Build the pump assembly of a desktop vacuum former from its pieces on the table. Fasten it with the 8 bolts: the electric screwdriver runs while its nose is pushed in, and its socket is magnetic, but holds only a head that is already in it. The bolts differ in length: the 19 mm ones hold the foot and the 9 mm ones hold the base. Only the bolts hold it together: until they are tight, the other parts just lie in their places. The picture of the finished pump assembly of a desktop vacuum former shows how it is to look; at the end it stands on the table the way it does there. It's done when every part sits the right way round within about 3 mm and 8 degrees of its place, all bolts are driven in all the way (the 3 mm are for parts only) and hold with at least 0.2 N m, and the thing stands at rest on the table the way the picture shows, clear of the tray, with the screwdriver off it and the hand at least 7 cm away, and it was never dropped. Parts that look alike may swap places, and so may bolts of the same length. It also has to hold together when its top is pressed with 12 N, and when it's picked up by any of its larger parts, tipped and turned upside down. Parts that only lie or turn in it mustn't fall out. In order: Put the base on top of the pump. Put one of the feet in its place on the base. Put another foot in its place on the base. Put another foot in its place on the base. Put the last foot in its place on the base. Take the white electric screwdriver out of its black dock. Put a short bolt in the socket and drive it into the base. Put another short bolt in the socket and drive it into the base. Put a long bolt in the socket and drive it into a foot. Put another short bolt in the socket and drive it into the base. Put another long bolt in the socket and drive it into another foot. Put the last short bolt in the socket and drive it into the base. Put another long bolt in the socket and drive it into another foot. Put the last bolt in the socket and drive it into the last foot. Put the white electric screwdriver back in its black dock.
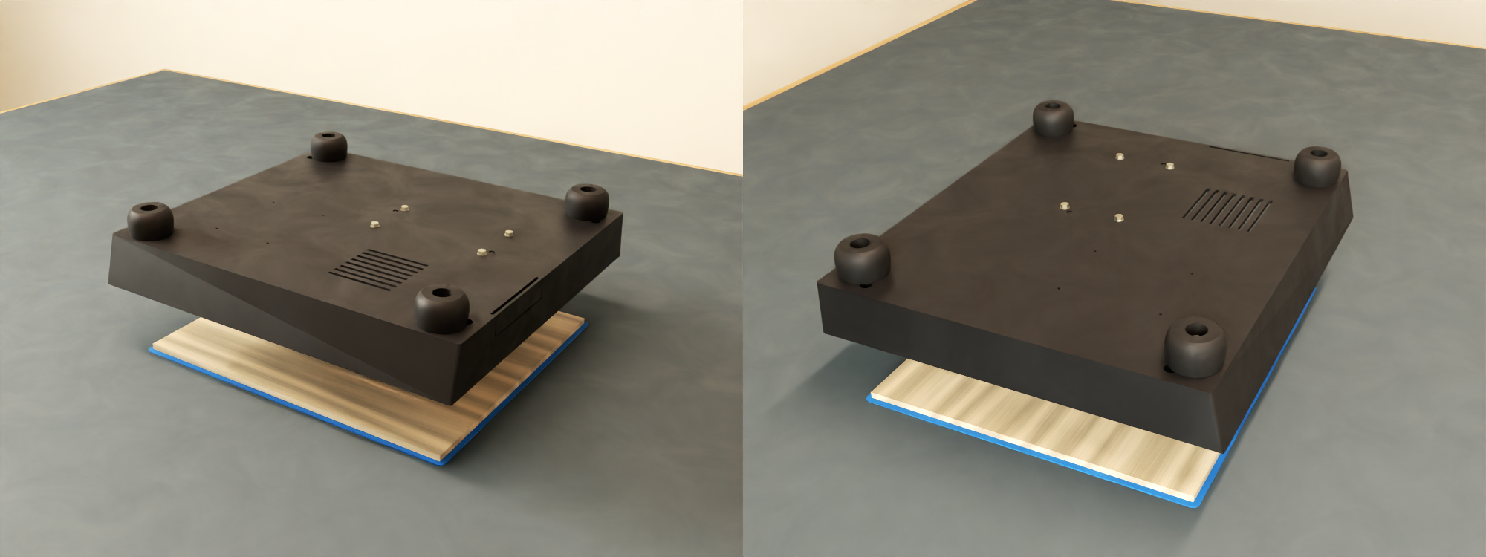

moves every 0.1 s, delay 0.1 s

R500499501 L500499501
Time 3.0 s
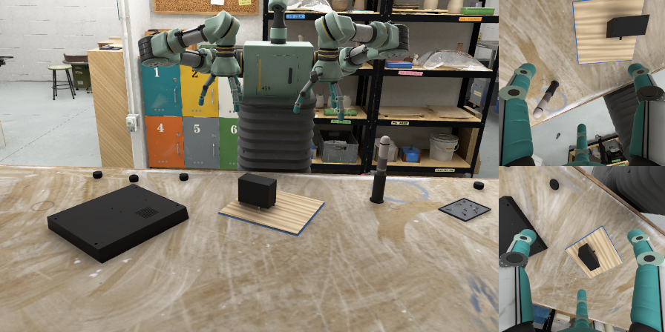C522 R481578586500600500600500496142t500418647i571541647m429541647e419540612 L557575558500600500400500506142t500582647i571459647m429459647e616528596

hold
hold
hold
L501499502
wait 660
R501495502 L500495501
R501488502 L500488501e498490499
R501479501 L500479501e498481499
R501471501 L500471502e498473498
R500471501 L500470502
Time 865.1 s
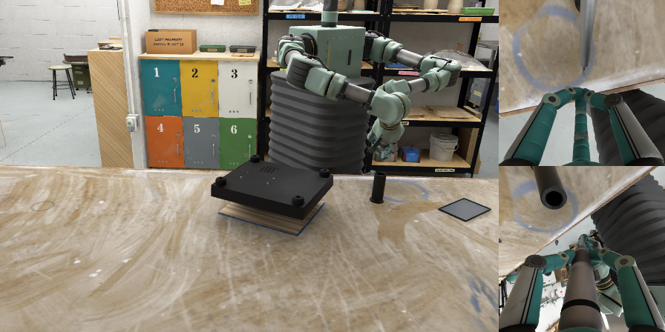C522 R616608576521568571462439570024t500480646i517510646m483510646e541549567 L627633613493597475404487476000t500503645i504499645m495495647e691562658

Rt501532479
Rt501532480
Rt501532480
Rt501532479
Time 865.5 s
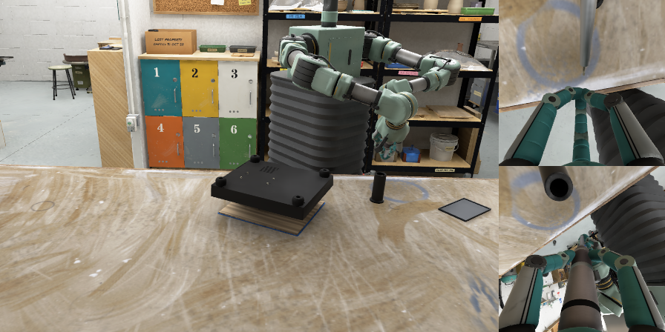C522 R618608577519568571460439569024t500480646i517510646m483510646e545549566 L628633614494597475404487474000t500503645i504499645m495495647e692562662

Rt501532479
Rt501532479
Rt501532480
Rt501532480
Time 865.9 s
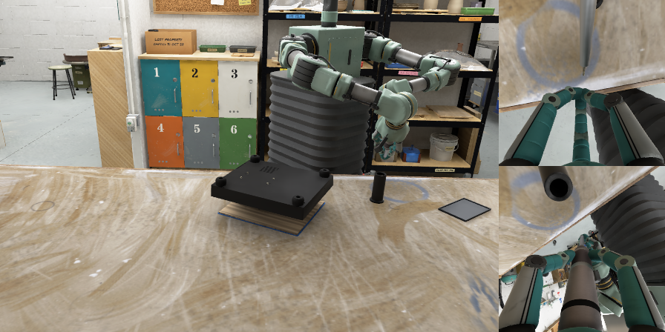C522 R618608577520568571461439569024t500480646i517510646m483510646e545549566 L628633614494597475404487475000t500503645i504499645m495495647e692562661

Rt501532479
Rt501532479
Rt501532479
Rt501532480
Rt501532480
Rt501532479
Rt501532479
Rt501532479
Rt501532480m533481474
Rt501532480
Rt501532480
Rt501532480
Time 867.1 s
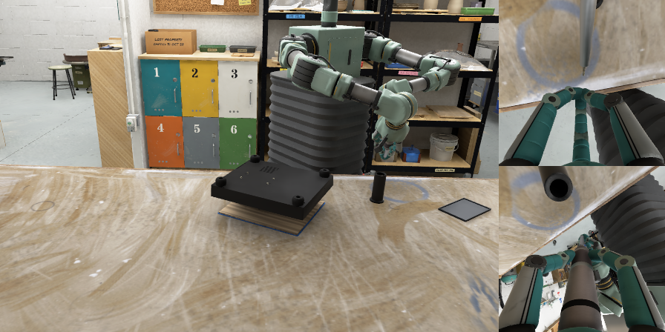C522 R618608577520568571461439569024t500480646i517510646m482509646e545549566 L628633614494597475404487475000t500503645i504499645m495495647e692562661

Rt501532480
Rt501532480
Rt501532479
Rt501532479
Rt501532480
Rt501532480
Rt501532480
Rt501532479
Rt501532479
Rt501532479
Rt501532480
Rt501532480
Rt501532479
Rt501532479
Rt501532479
Rt501532479
Rt501532479
Rt501532479
R499497501t501532479 L501498502
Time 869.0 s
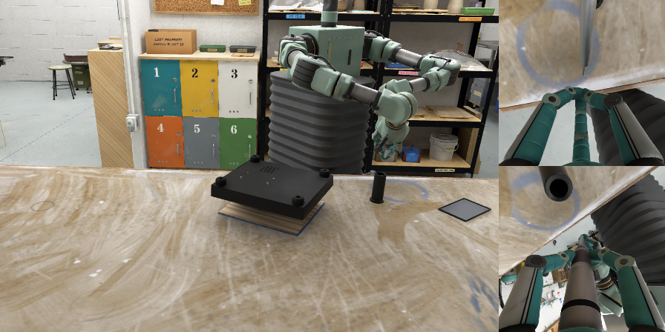C522 R618608577520568571461439569024t500480646i517510646m482509646e545549566 L628633614494597475404487475000t500503645i504499645m495495647e692562661

R495496498499500500500t501532479 L505497505501498500500
R489493494497500501500t501532479 L511494509502495501500
R480489487494500502500t501532479 L521489516503490502500
R471484479491500503500t501532479 L531485524505485503500
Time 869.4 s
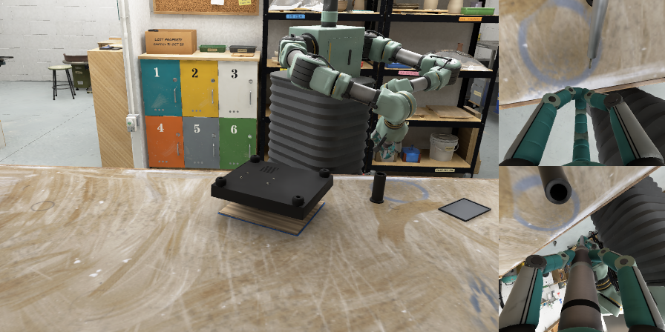C522 R616608575519569570461440570024t500480646i517510646m482509646e544549566 L630632615494597476405487472000t500503645i504499645m495495647e693561662

R461480471488500503500t501532479 L542480531506480503500
R453477465486500504500t501532479 L549477536508476503500
R449475462485500504500t501532479 L554475539508474503500
R447474461484500505500t501532479 L555474541509473502500
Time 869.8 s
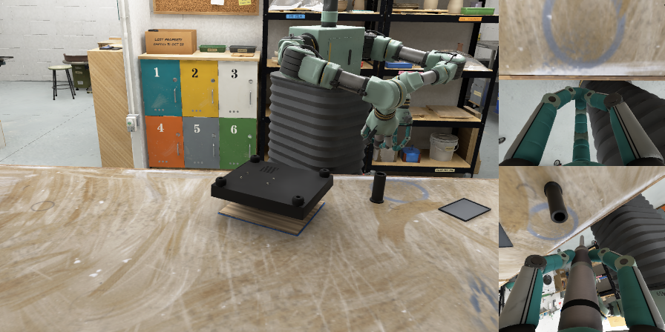C522 R606603567517576562462447576024t500480646i517510646m482509646e536542566 L641627623495598480412486454000t500503645i504499645m495495647e702558672

R446474460484499505500t501532479 L556474541509473502500
R445474460484499505500t501532479 L556474541509473501500
R445475460484500505500t501532479 L556475541509473501500
R445477461484500505500t501532479 L554475540508474500500
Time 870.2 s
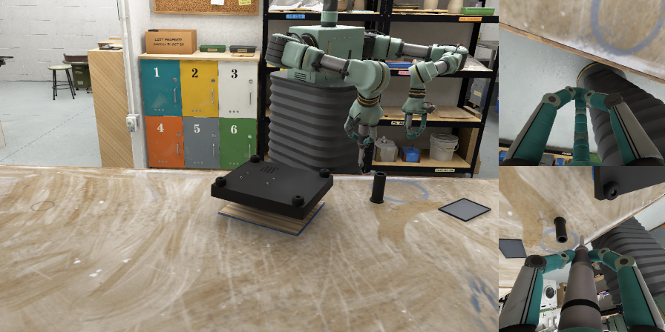C522 R587595552513588546465460585024t500480646i517510646m482509646e524533567 L662618636498599490432491427000t500503645i504499645m495495647e711552689

R445479460484500505500t501532479 L549477538507476500500
R445481460484500505500t501532479 L541480532506479500500
R445482459483500505500t501532479 L531485524505484500500
R445483459483500505500t501532479 L521490516504489499500
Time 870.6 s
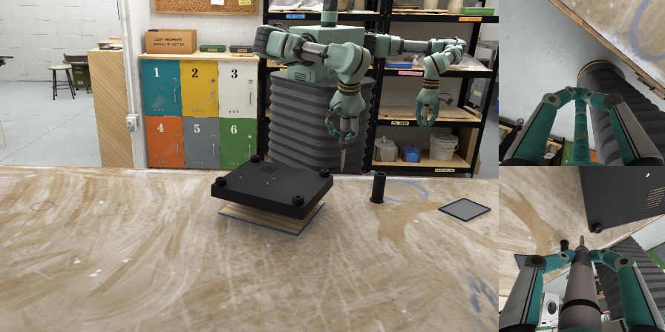C522 R569589538508595530467474591024t500480646i517510646m482509646e515528571 L677612648499600497454497412000t500503645i504499645m495495647e716546706

R445484458483499505500t501532479
R444485458484499505500t501532479
R444486459484500505500t501532479 L502498502
R446488461484500505500t501532479i464476465e486495507
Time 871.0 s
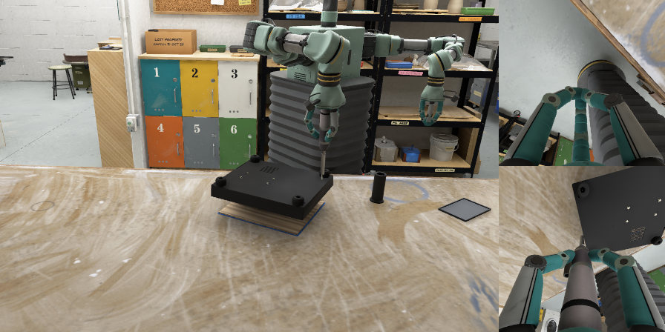C522 R552585524503599513467489594024t500480646i517510646m482510646e507525574 L681610650500600499460499408000t500503645i504499645m495495647e717544711

R453494467486500504500t501532479
R463501475489500504500t501532479 L500499502
R478507486493500502500t501532479
R489509494t501532479
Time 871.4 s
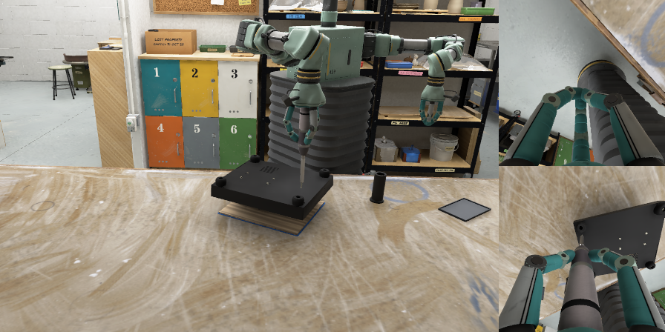C522 R537584513499600499468501595023t500480646i517510646m483510646e502524576 L681610650500600500460500408000t500503645i504499645m495495647e717544711

Rt501532479
R499502501t501532479
Rt501532479
Rt501532479
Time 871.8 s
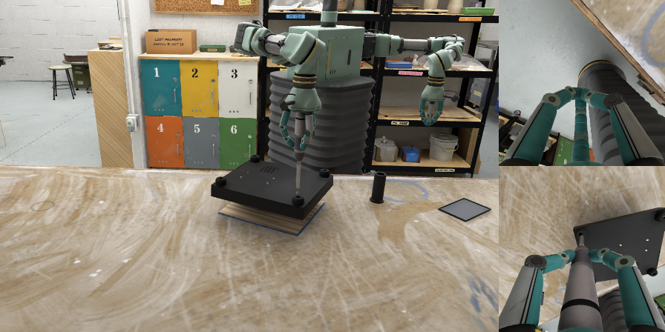C522 R535587512499600497468503595023t500480646i517510646m482510646e501526576 L681610650500600500460500408000t500503645i504499645m495495647e717544711

Rt501532479
Rt501532479
Rt501532479
Rt501532479
Rt501532479
Rt501532479
Rt501532479
Rt501532479
Rt501532479
Rt501532479
Rt501532479
Rt501532479
Rt501532479
Rt501532479
Rt501532479
Rt501532479
Rt501532479
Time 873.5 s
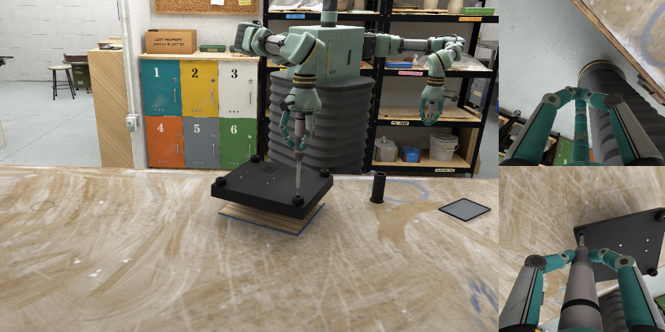C522 R535587512499600496468503595023t500480646i517510646m483510646e501526576 L681610650500600500460500408000t500503645i504499645m495495647e717544711

Rt501532479
Rt501532479
Rt501532479
Rt501532479
Rt501532479
Rt501532479
Rt501532479
Rt501532479
Rt501532479
Rt501532479
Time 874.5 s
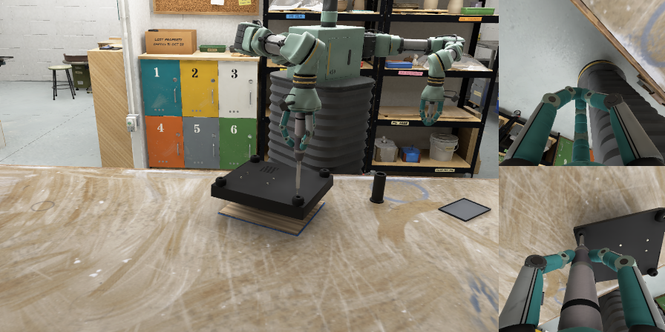C522 R535587512499600496468503595023t500480646i517510646m482510646e501526576 L681610650500600500460500408000t500503645i504499645m495495647e717544711

Rt501532479
Rt501532479
Rt501532479
Rt501532479
Rt501532479
Rt501532479
Rt501532479
Rt501532479
Rt501532479
Rt501532479
Rt501532479
Rt501532479
Rt501532479
Rt501532479
Rt501532479
Rt501532479
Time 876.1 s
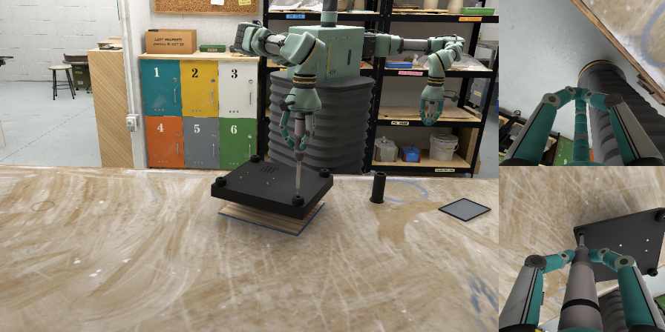C522 R535587512499600496468503595023t500480646i517510646m482510646e501526576 L681610650500600500460500408000t500503645i504499645m495495647e717544711

Rt501532479
Rt501532479m533482475
Rt501532479
Rt501532479
R502500502t501532479i464476466m533481475
R504503502499500500500t501532479
R504506502t501532479
R503506502t501532479i464476465
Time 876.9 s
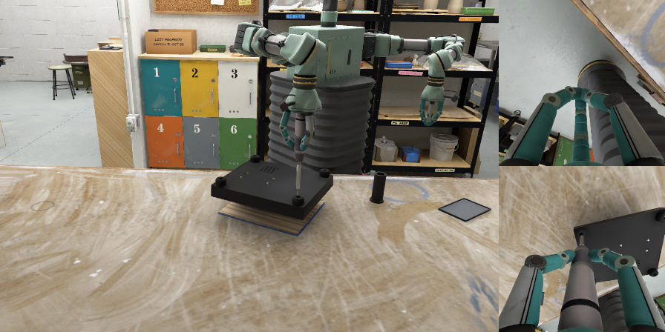C522 R535588512499600496468503595023t500480646i517510646m483510646e501526576 L681610650500600500460500408000t500503645i504499645m495495647e717544711

R501504502t501532479
Rt501532479
R500499502t501532479
Rt501532479
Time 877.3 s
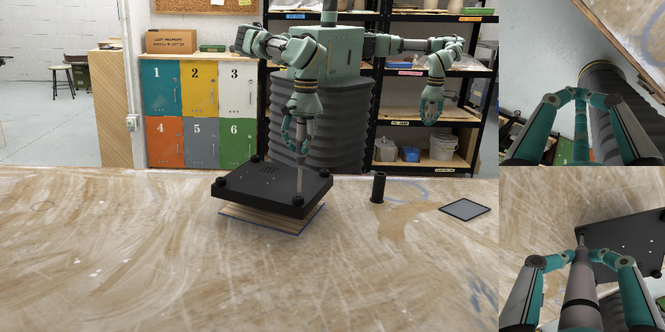C522 R536590512499600496468504595023t500480646i517510646m483510646e501527576 L681610650500600500460500408000t500503645i504499645m495495647e717544711

Rt501532479
Rt501532479
Rt501532479
Rt501532479
Rt501532479
Rt501532479
Rt501532479
Rt501532479
Rt501532479
Rt501532479
Rt501532479
Rt501532479
Rt501532479
Rt501532479
Rt501532479
Rt501532479
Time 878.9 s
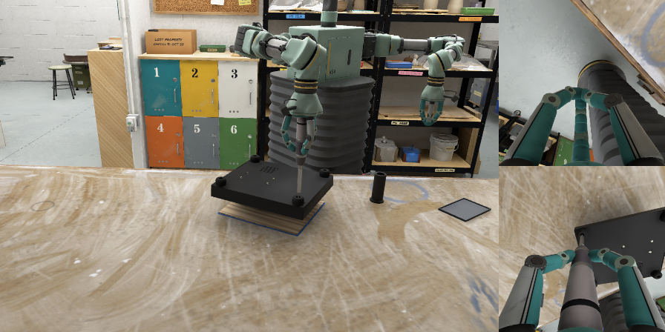C522 R536590512499600496468504595023t500480646i517510646m483510646e501528576 L681610650500600500460500408000t500503645i504499645m495495647e717544711

Rt501532479
Rt501532479
Rt501532479
Rt501532479
Rt501532479
Rt501532479
Rt501532479
Rt501532479
Rt501532479
Rt501532479
Rt501532479
Rt501532479
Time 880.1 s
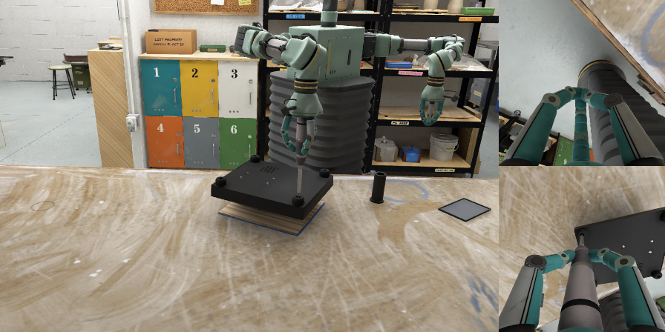C522 R536590512499600496468504595023t500480646i517510646m483510646e501528576 L681610650500600500460500408000t500503645i504499645m495495647e717544711

R499500502t501532479
R498504501t501532479
R498505501t501532479
R499503501t501532479
R500500502t501532479
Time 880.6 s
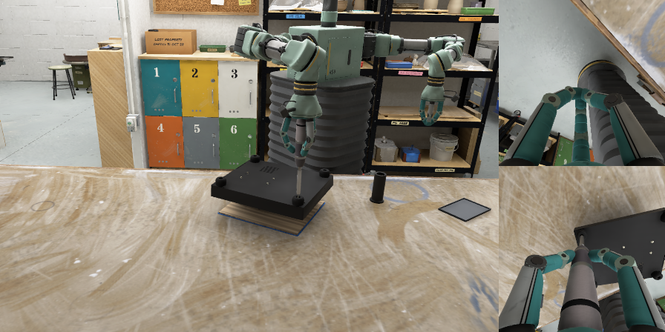C522 R536591511499600496468503595023t500480646i517510646m482510646e501528576 L681610650500600500460500408000t500503645i504499645m495495647e717544711

Rt501532479
R501498503t501532479
Rt501532479
Rt501532479
Rt501532479m533482475
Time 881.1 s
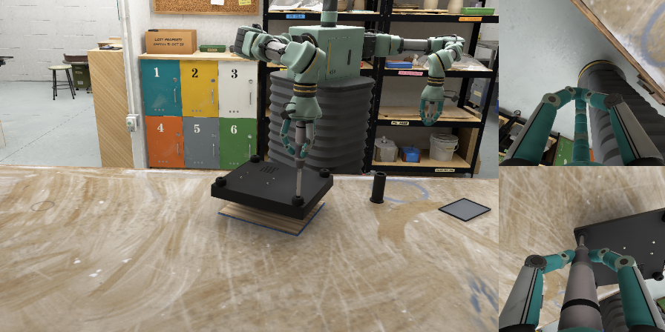C522 R536593511499600496468504595023t500480646i517510646m482510646e501529576 L681610650500600500460500408000t500503645i504499645m495495647e717544711

Rt501532479
Rt501532479
Rt501532479
Rt501532479
Rt501532479
Rt501532479
Rt501532479
Rt501532479
Rt501532479
Rt501532479
Rt501532479
Rt501532479
Rt501532479
Rt501532479
Rt501532479
Rt501532479
Rt501532479
Rt501532479
Rt501532479
Rt501532479i465475466
Rt501532479
Rt501532479
Rt501532479
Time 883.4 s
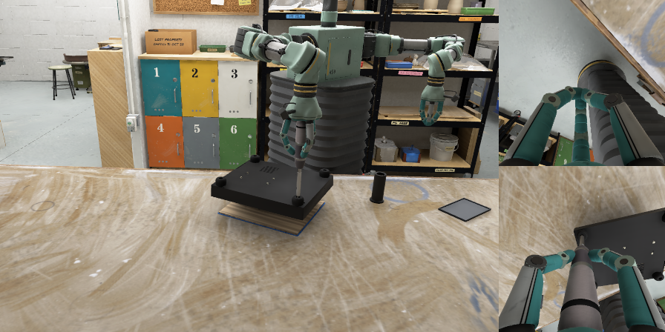C522 R536593511499600496468504595024t500480646i517510646m483510646e501529576 L681610650500600500460500408000t500503645i504499645m495495647e717544711

Rt501532479
Rt501532479i464476466
Rt502532479m532481475
Rt502532479
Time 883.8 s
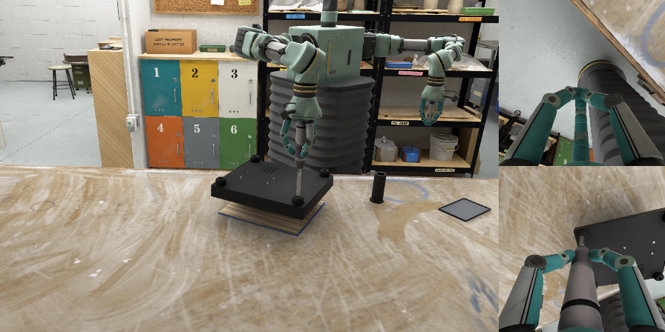C522 R536593511499600496468504595024t500480646i517510646m483510646e501529576 L681610650500600500460500408000t500503645i504499645m495495647e717544711

Rt502532479
Rt502532479i464476465
R501497503t502532479
R501498504t502532479
Rt502532479
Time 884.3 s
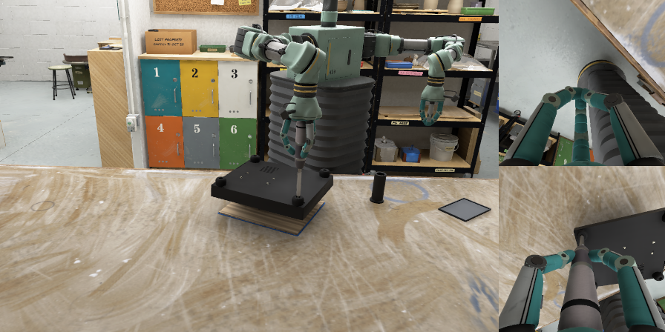C522 R536593512499600496468504595023t500480646i517510646m482510646e501529576 L681610650500600500460500408000t500503645i504499645m495495647e717544711

R500499503t502532479
R500499502t502532479
R500499501t502532479
R500499501t502532479i464475465
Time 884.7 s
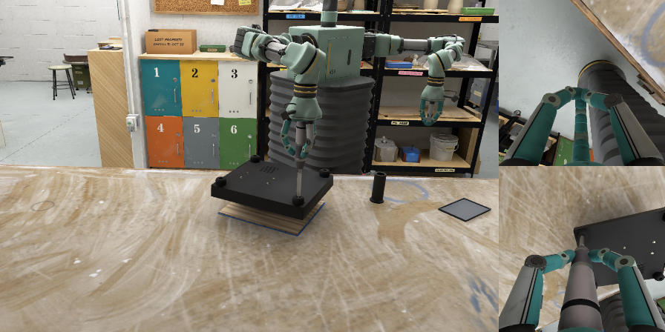C522 R536593512499600496468504595023t500480646i517510646m482510646e500529576 L681610650500600500460500408000t500503645i504499645m495495647e717544711

R500499501t501532479
R500500502t501532479
R500501502t501532479
R500502502t501532479
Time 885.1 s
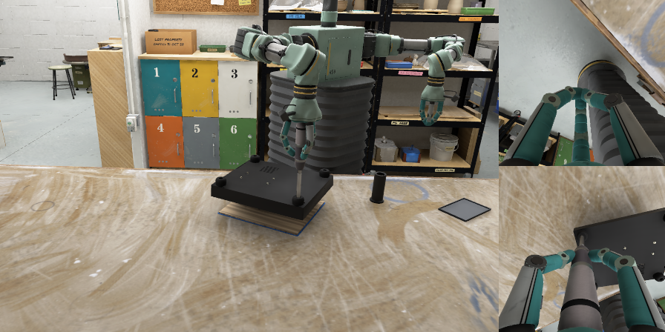C522 R536594512499600496468503595023t500480646i517510646m482510646e500529576 L681610650500600500460500408000t500503645i504499645m495495647e717544711

R500503502t501532479
R500504502t502532479i465476466
R500505502t502532479
Rt502532480
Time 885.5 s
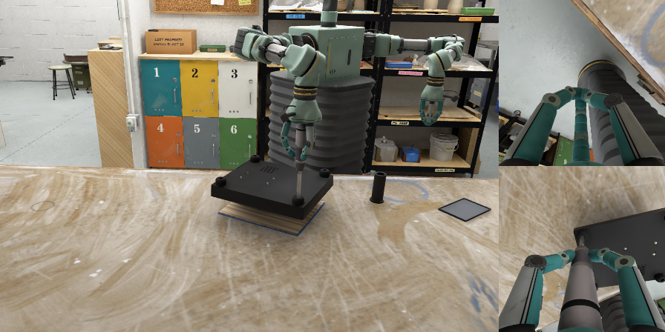C522 R536595512499600495468504595023t500480646i517510646m483510646e500530576 L681610650500600500460500408000t500503645i504499645m495495647e717544711

R500504501t502532479
Rt502532479
Rt502532479i465476467
Rt502532479
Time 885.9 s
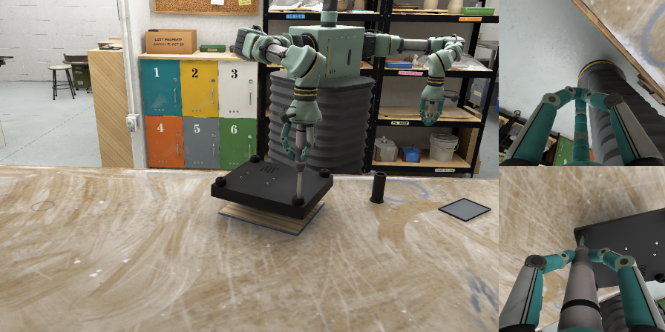C522 R536595512498600495468504595023t500480646i517510646m483510646e501530576 L681610650500600500460500408000t500503645i504499645m495495647e717544711

R499503502t502532479
Rt502532479
Rt502532479
Rt502532479
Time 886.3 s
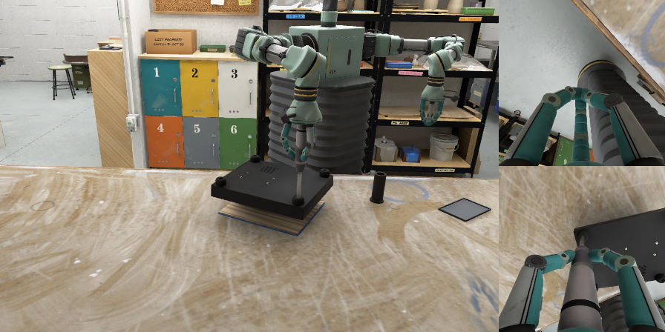C522 R536595512498600495468504595023t500480646i517510646m483510646e501530576 L681610650500600500460500408000t500503645i504499645m495495647e717544711

Rt502532479
Rt502532479
Rt502532479
Rt502532479
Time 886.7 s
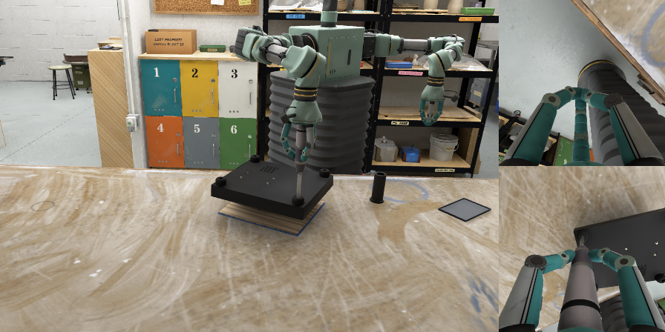C522 R536595512498600495468504595023t500480646i517510646m483510646e501530576 L681610650500600500460500408000t500503645i504499645m495495647e717544711

Rt502532479
Rt502532479
Rt502532479
Rt502532479
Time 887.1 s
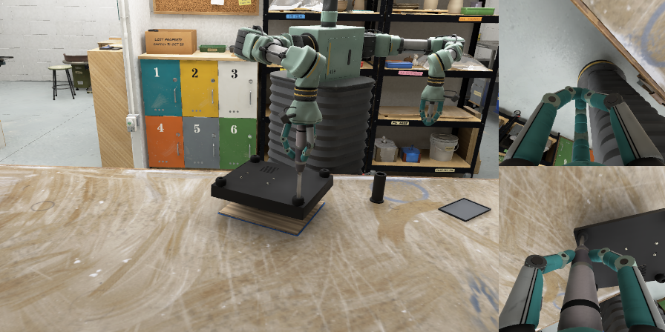C522 R536595512498600495468504594023t500480646i517510646m483510646e501530576 L681610650500600500460500408000t500503645i504499645m495495647e717544711

Rt502532479
Rt502532479
Rt502532479
Rt502532479
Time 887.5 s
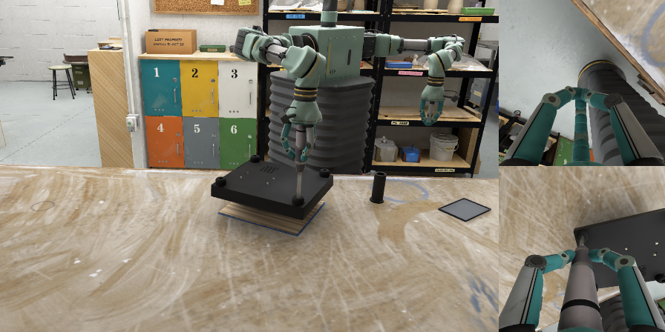C522 R536595512498600495468504594023t500480646i517510646m483510646e501530576 L681610650500600500460500408000t500503645i504499645m495495647e717544711

Rt502532479
Rt502532480
Rt502532480
Rt502532480
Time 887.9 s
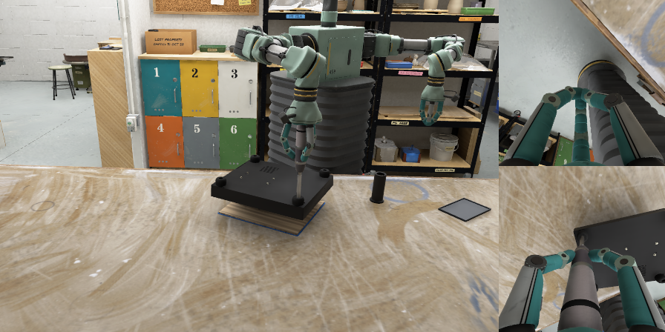C522 R536595512498600495468504594023t500480646i517510646m483510646e501530576 L681610650500600500460500408000t500503645i504499645m495495647e717544711

Rt502532480
Rt502532479
Rt502532479
Rt502532480
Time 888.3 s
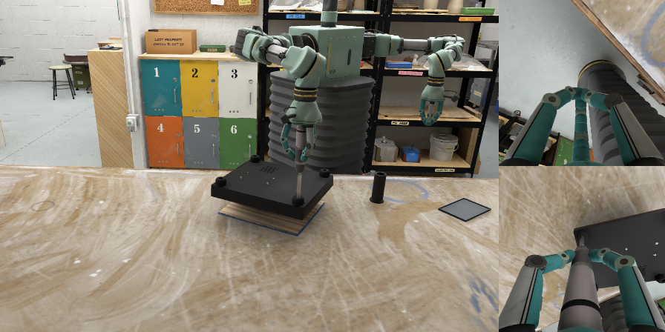C522 R536596512498600495468504594023t500480646i517510646m483510646e501530576 L681610650500600500460500408000t500503645i504499645m495495647e717544711

Rt502532480
Rt502532480
Rt502532480
Rt502532479
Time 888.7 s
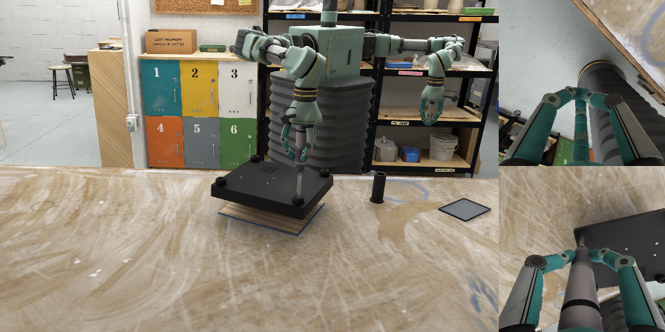C522 R536596512498600495468504594023t500480646i517510646m483510646e501530576 L681610650500600500460500408000t500503645i504499645m495495647e717544711

Rt502532479
Rt502532480
R499502502t502532480m532481476
R499507502t502532480
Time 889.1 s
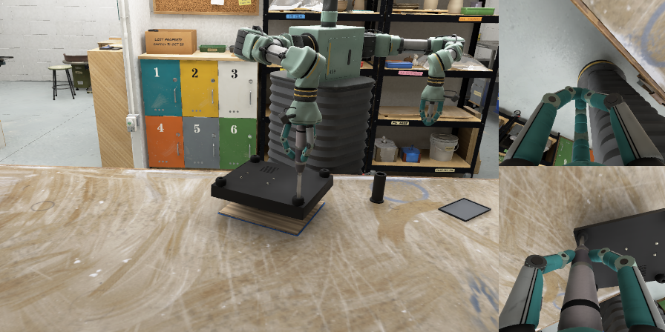C522 R536596512498600495468504595023t500480646i517510646m483510646e501530576 L681610650500600500460500408000t500503645i504499645m495495647e717544711

R499512502t502532479
R499515502t502532480
R499518502t502532479i465476468
R498520501t500531480i464480470m536479469
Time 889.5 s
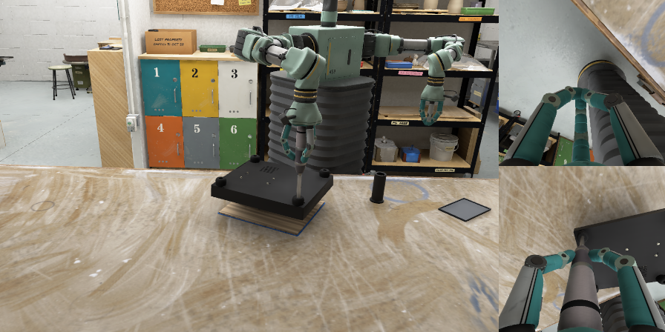C522 R536596512499600495467504594023t500480646i517510646m483510646e501531575 L681610651500600499460499408000t500503645i504499645m495495647e717544711

R498522500
R497524500
R496524500 L498499497500500500500
R495525501 L498499497
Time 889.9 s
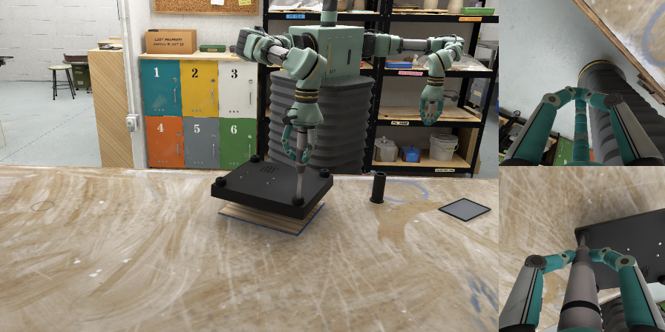C522 R537597512498600494467505594023t500481645i518510646m484511646e502531575 L681610651500600499460499408000t500503645i504499645m495495647e717544710

hold
hold
R495524500502500500500
hold
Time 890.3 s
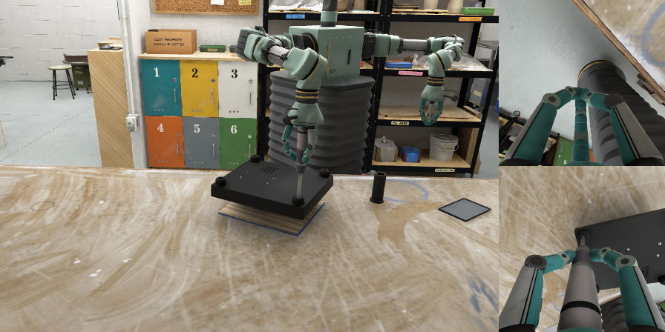C522 R537597512498600494467505594023t500481645i518510646m484511645e502531575 L681610651500600499460499408000t500503645i504499645m495495647e717544710

R495524501
hold
hold
R494524501
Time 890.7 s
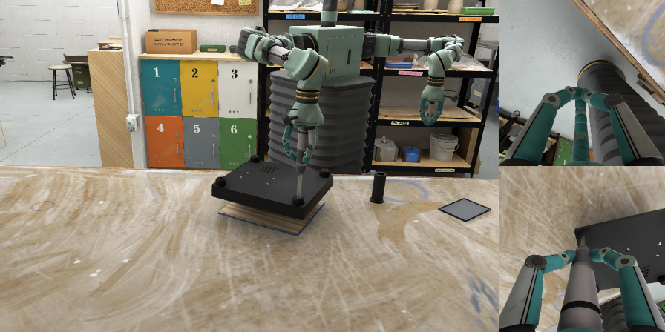C522 R537597512498600494467505594023t500481645i518510646m484511645e502531575 L681610651500600499460499408000t500503645i504499645m495495647e717544710

hold
hold
hold
R495524501
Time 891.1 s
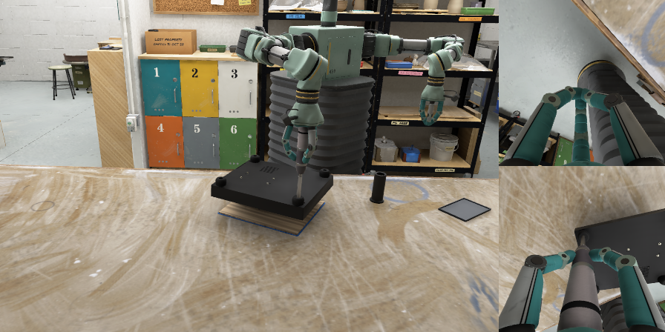C522 R537597512498600494467505594023t500481645i518510646m484511645e502531575 L681610651500600499460499408000t500503645i504499645m495495647e717544710

hold
hold
R494524501
hold
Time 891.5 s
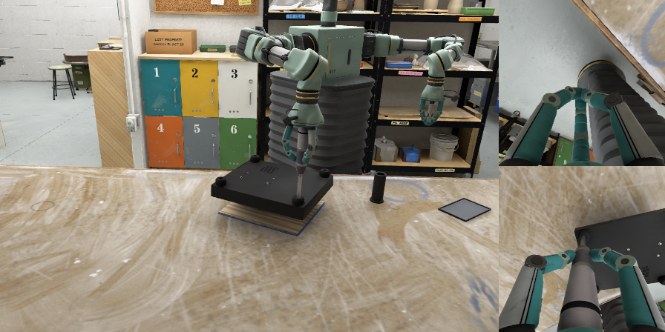C522 R537597512498600494467505594023t500481645i518510646m484511645e502531575 L681610651500600499460499408000t500503645i504499645m495495647e717544710

Ri463479470
hold
hold
Rm531475471
